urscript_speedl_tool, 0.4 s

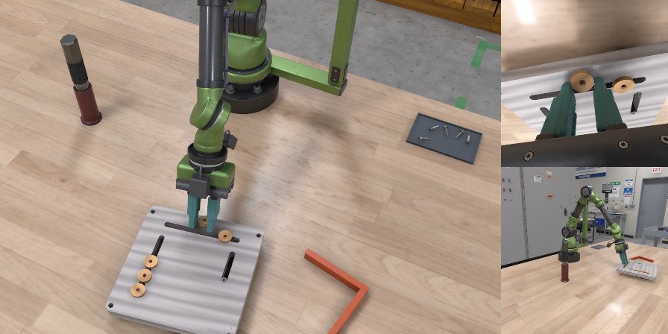R -84 899 609, -9 93 -36, 97 0 -25, 24. Camera 957, 0 77 64, 100 -1 0

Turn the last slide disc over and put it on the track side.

speedl(in_tool([-0.044, 0.019, -0.022, 0.01, 0.02, 0.00]), a=5)
rq_move(191)
